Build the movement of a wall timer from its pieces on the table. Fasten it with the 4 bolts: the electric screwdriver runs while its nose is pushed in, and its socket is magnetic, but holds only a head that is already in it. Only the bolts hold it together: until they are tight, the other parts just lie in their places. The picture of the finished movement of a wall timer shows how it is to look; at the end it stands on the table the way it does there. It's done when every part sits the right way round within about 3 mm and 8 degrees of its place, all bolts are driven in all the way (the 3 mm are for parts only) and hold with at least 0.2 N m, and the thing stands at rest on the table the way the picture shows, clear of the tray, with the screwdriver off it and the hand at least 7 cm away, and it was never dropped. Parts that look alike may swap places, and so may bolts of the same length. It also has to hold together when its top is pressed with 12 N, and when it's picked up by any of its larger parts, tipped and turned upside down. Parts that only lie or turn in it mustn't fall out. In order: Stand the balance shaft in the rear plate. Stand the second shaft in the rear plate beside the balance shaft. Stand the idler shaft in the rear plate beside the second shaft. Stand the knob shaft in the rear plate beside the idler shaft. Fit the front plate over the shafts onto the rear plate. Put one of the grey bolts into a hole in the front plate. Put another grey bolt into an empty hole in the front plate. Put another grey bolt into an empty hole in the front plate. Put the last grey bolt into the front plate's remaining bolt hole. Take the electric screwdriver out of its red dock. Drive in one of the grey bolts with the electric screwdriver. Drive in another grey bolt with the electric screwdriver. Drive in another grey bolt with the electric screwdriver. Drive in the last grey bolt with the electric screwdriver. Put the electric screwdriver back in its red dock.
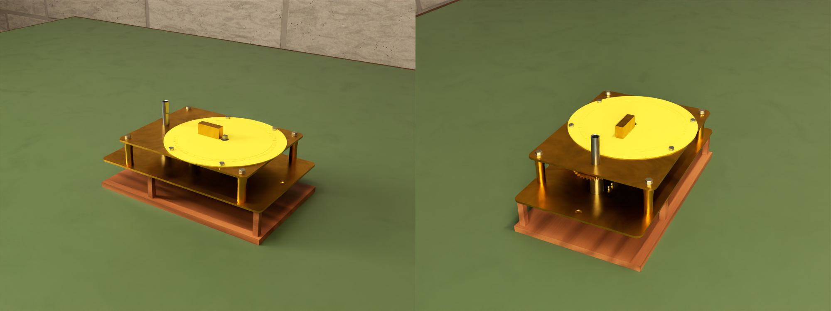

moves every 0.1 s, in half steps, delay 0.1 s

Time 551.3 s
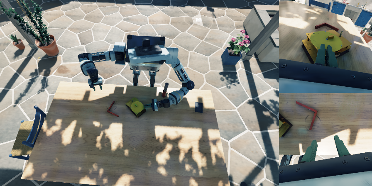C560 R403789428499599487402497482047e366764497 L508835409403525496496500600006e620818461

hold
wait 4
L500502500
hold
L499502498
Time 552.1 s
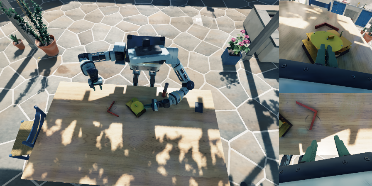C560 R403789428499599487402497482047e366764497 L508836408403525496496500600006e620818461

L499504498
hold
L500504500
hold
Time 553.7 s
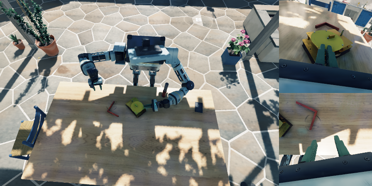C560 R403789428499599486402497482047e366764497 L508836408403525496496500600006e619819461

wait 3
L501502502
hold
L498502501
hold
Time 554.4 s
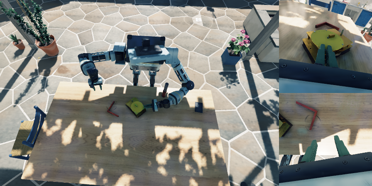C560 R403789428499599487402497482047e366764497 L508837408403525496495500600006e619819461

L497498499
hold
hold
L499500498
hold
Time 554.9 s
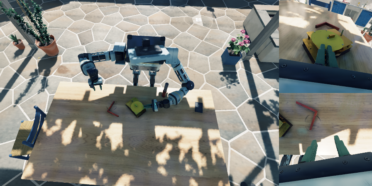C560 R403789428499599487402497482047e366764497 L508836408403525496496500600006e619819461

L500500500
hold
hold
L503500501
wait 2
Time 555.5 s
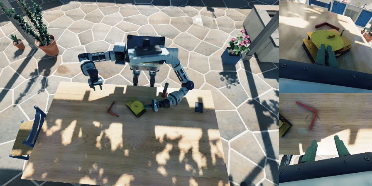C560 R403789428499599487402497482047e366764497 L508836408403525496496500600006e619819461

L500502500
hold
hold
hold
hold
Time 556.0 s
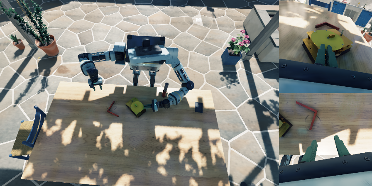C560 R403789428499599487402497482047e366764497 L508837408403525496496500600006e619819461

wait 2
L500502500
hold
L498504501
hold
L500504500
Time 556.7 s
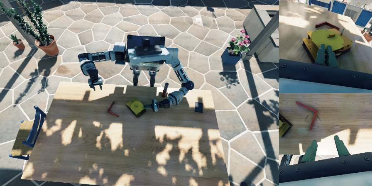C560 R403789428499599487402497482047e366764497 L508837408403525496495500600006e619819461

hold
hold
L502504499
hold
L500500500500500500500
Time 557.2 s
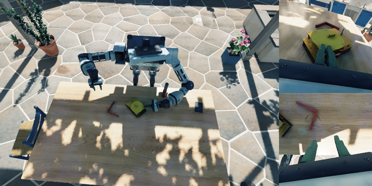C560 R403789428499599486402497482047e366764497 L508837408403524496496500600006e619819462

hold
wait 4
L500500500502500499515
L500500500502500499508
hold
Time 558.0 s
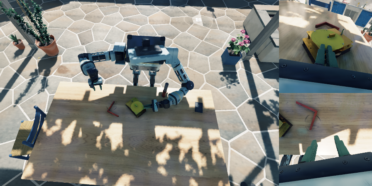C560 R403789428499599487402497482047e366764497 L508837408403525496496499600020e619819461

hold
hold
hold
hold
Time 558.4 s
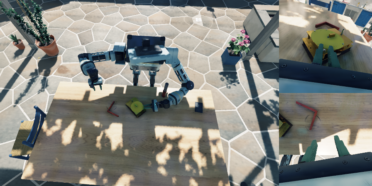C560 R403789428499599487402497482047e366764497 L508837408403525496496499600014e619819461

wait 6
L501500502
L504500500
L509496500
L515492498
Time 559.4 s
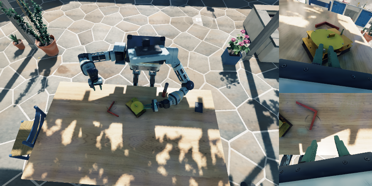C560 R403789428499599487402497482047e366764497 L508837408403525496496499600014e620819462

L518484499500500500516
L518474499
L516470500
L510476501
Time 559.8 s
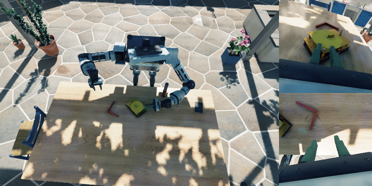C560 R403789428499599487402497482047e366764497 L512833408403525496496499600030e623816462

L505484502
hold
hold
L500500500
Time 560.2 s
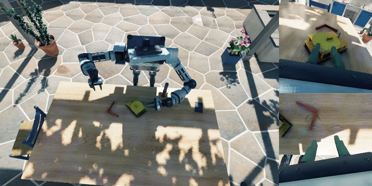C560 R403789428499599487402497482047e366764497 L513830408403525496496499600030e624815462

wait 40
L503500501497500499496
L513502499491502496500
L530504499482506492500
L551506501468512484500
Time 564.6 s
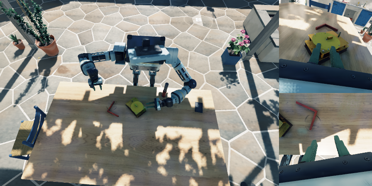C560 R403789428499599487402497482047e366764497 L515830408404527496497504600026e626814463

L568510503458516478500
L581512505451520475500
L587514508448524474500
L592514508447528472500e545456527
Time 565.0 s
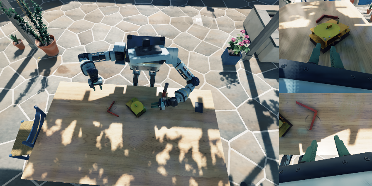C560 R403789428499599486402497482047e366764497 L530833409409541497512535593026e635807469

L595512506446530471500
L598510506446534471500
L599510508449538471500
L599512508451540470500
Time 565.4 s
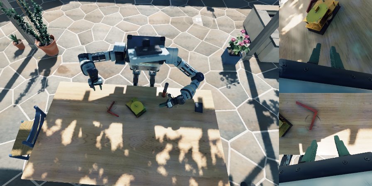C560 R403789428499599486402497482047e366764497 L551835411419559497542561567026e643798475

L598514506454542471500
L597514505455544470500
L596512503458546471500
L593508505462548473500
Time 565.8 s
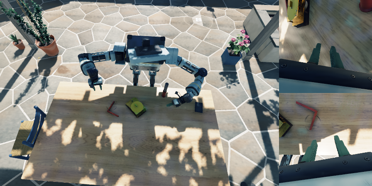C560 R403789428499599486402497482047e366764497 L572838413433574497572565526026e648790481

L594506504465550474500
L599506504465552471500
L600506505467554470500
L600510505470556471500
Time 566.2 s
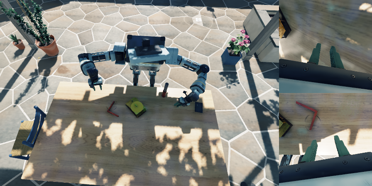C560 R403789428499599486402497482047e366764497 L593839414449586498585550480026e651784486

L600512505474558471500
L598512506477560472500
L598508506480560472500
L601506507481562471500
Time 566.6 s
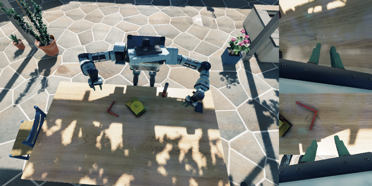C560 R403789428499599487402497482047e366764497 L614842415468595499574525437026e653779490

L602506509486562471500
L601506507489562472500
L594508504491560473500
L580512503496552477500
